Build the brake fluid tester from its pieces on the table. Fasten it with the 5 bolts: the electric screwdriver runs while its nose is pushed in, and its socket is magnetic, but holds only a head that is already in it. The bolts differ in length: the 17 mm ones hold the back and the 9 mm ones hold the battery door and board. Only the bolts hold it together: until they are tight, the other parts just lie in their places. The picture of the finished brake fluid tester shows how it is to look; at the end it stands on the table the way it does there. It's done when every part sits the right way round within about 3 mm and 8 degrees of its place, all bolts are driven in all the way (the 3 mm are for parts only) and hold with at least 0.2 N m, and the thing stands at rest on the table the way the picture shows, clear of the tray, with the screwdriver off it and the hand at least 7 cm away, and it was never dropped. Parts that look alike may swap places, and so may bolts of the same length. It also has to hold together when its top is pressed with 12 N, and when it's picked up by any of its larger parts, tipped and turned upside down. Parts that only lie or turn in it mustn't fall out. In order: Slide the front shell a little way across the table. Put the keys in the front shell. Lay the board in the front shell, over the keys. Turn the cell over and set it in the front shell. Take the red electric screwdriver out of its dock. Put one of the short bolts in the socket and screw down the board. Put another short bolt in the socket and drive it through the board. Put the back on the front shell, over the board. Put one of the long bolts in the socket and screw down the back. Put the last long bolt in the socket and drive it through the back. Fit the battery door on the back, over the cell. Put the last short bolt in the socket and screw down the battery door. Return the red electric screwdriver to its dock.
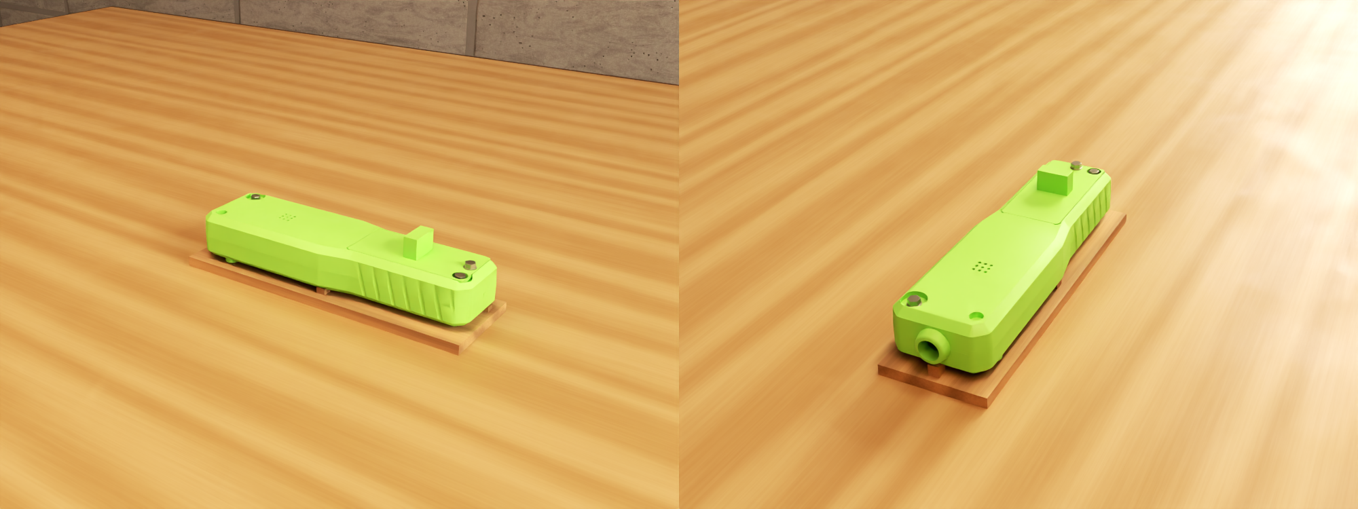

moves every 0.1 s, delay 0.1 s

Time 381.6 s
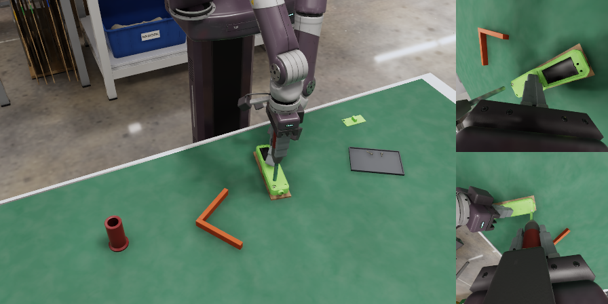C544 R533688449499600500521500402032e508585495 L532721468469581451544558569000e554609522

L500489502
L500484502
L500484502
L500486501
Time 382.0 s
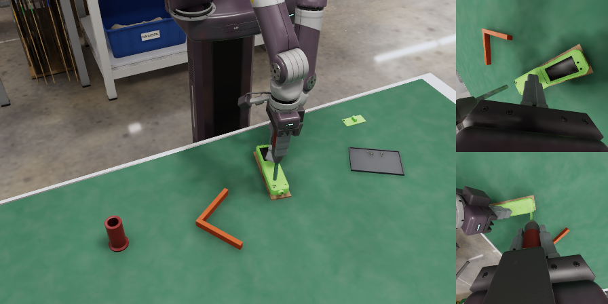C544 R533687449499600501521501402032e508585495 L532716468469582451544558569000e554605522

L500491500
hold
L500499501
hold
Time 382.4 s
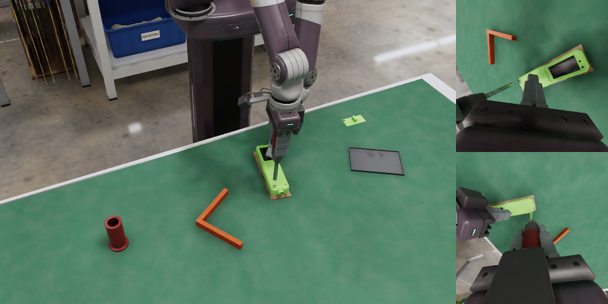C544 R533688449499600501521501402032e508585495 L532713468469582452544558569000e554602523

hold
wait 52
B500502500
B502511500
B504525500
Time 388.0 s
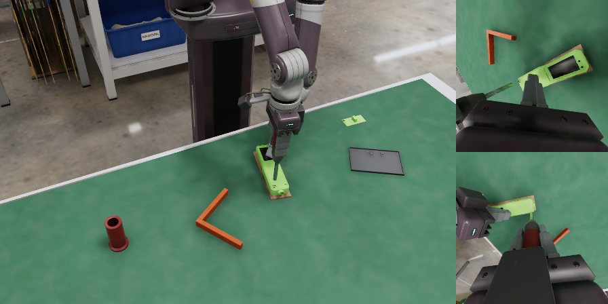C544 R533688449499600501521501402032e508585495 L532714468469582452544557569000e554602523

B505535500
B505536500
B503526500
hold
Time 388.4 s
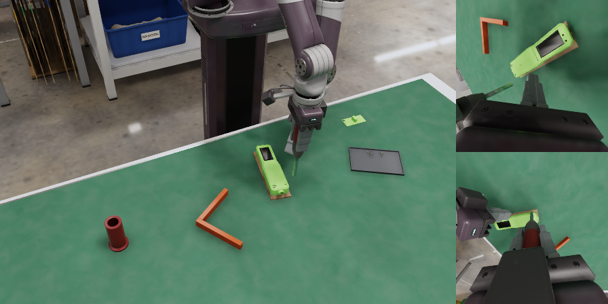C544 R548687454498600500521501402032e520585499 L547713473468581451544558569000e566602527

hold
hold
hold
hold
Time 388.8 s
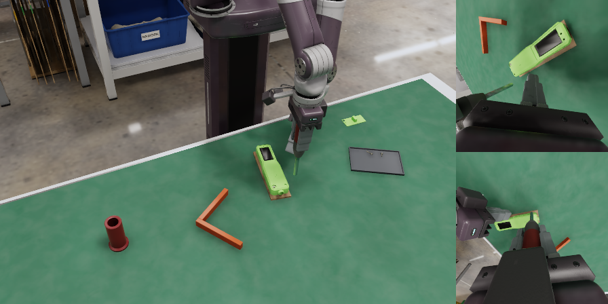C544 R546688453500600501521501402032e522585500 L546714473469582452544557569000e568602528

hold
hold
hold
hold
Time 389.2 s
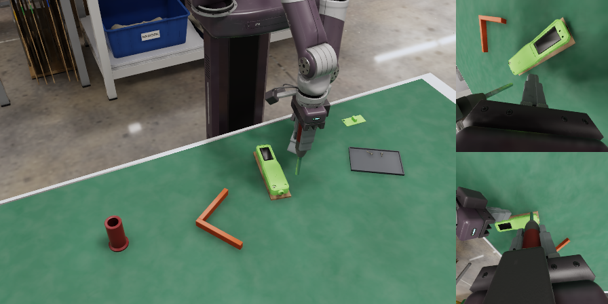C544 R548688454499600500521501402032e523585500 L547714473469582452544558569000e569602528

hold
hold
hold
hold
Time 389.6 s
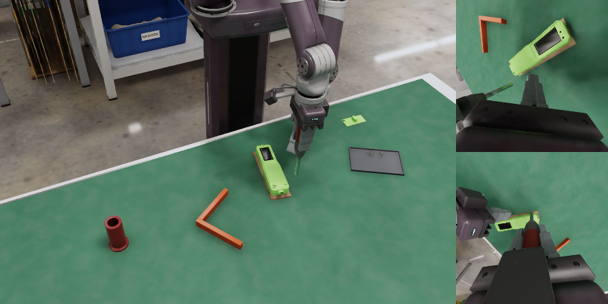C544 R548688454499600501521501402032e522585500 L547714473469582452544558569000e568602528

hold
L500499500499502499500
L500498499498504499514
L500497498497509497510
L500496497495513496500
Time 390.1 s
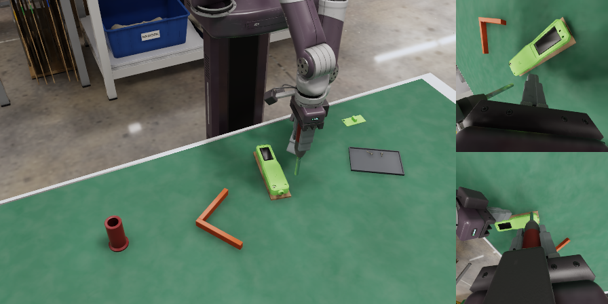C544 R548688454499600501521501402032e522585500 L547713473468581452547558567009e569602528

L501495496493518494500
L501495495491522493500
L501495495490525492500
L501495496490525492500
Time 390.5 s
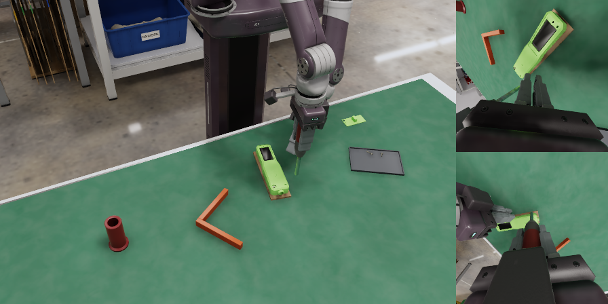C544 R548688454499600501521501402032e522585500 L547712470463580452566559547010e571603527

L502494497490526492500
L503495498490526492500
L504497499490526492500
L504498501490525492500
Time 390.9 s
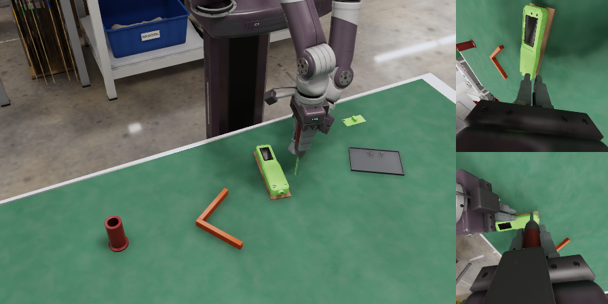C544 R548688454499600501521501402032e522585500 L547710468455578457584554509010e575603526

L506498502490525492500
L507498504490526492500
L508499505490526492500
L509499505490525492500
